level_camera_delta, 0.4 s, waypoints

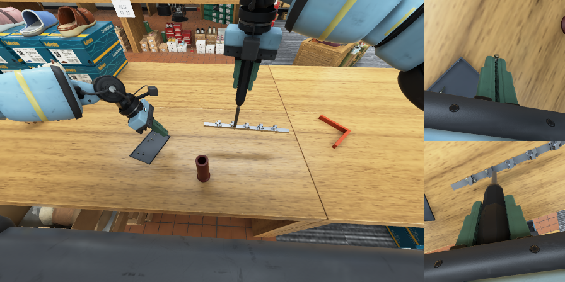R 84 216 357, -1 100 -1, 98 1 -22, 28. L -179 410 352, 49 87 1, 19 -10 -98, 2. Base. Camera 1254, 0 80 60, 100 0 0

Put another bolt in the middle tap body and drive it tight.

R500497499501500499472 L600500500507507457499 B500499500
